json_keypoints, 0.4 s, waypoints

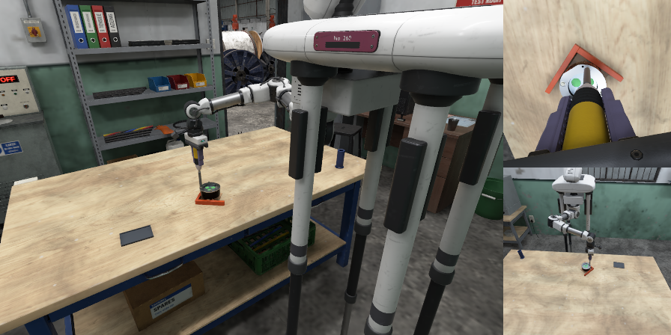R 704 201 191, 0 1 -100, 99 11 0, 33. Base. Camera -361 636 678, 75 -50 -42, -56 -83 -2
{"arm": {"points": [704.6, 200.3, 311.2, 678.0, 198.1, 191.3, 730.4, 203.8, 191.1]}, "base": [0.0, 0.0, 0.000]}

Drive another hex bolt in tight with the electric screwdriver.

{"arm": {"points": [705.4, 199.8, 309.2, 695.1, 199.4, 189.2, 715.0, 201.6, 189.2]}}
